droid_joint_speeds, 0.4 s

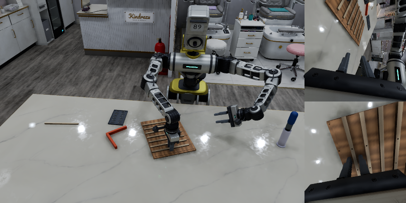R joints 90 8 -104 46 -80 80 -76, 585 -87 22, 0 0 -100, -92 -40 0, 21. L joints 101 55 -117 88 -18 71 -31, 423 159 126, -28 -83 -48, -48 -31 82, 32. Torso joints 288. Base. Camera 1492 -57 940, -82 -12 -57, -15 99 0

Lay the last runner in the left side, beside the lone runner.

[0.06, 0.05, 0.02, 0.08, 0.01, 0.05, 0.03, 0.82, 0.00, 0.00, 0.00, 0.01, 0.00, 0.00, 0.00, 0.71, 0.000, 0.000, 0.000, 0.000]
